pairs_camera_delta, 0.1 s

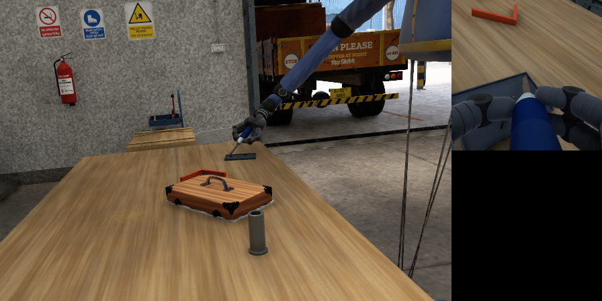R 70 -45 1903, -58 69 -42, -76 -28 58, 19, tips 0 -22 157, 15 18 159, -15 22 160. Base. Camera 1222, -8 -97 -23

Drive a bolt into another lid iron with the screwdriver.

position x=+3 y=+7 z=+4 rotation rx=-2.4 ry=-0.5 rz=+3.0 grip=-15 thumb thumb_x=+0 thumb_y=+14 thumb_z=-8 index index_x=+0 index_y=-9 index_z=-4 middle middle_x=+0 middle_y=-16 middle_z=-8 | base forward=+0 left=+0 turn_left=+0.0
